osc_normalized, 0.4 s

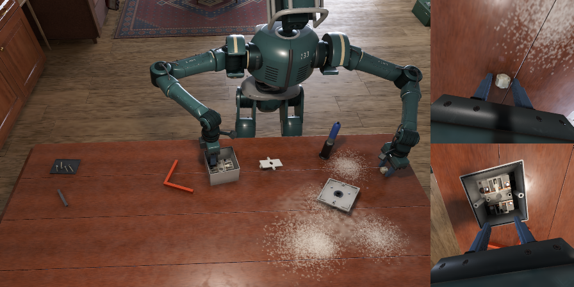R 408 -329 122, 0 -1 -100, 98 19 0, 50. L 434 420 20, 0 0 -100, -99 -14 0, 42. Base. Camera 1177 -335 1121, -64 2 -77, 4 100 -1

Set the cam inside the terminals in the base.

[0.000, 0.000, 0.000, 0.000, 0.000, 0.000, 0.08, -0.001, 0.002, -0.015, 0.000, 0.000, 0.000, 0.96, 0.000, 0.000, 0.000]
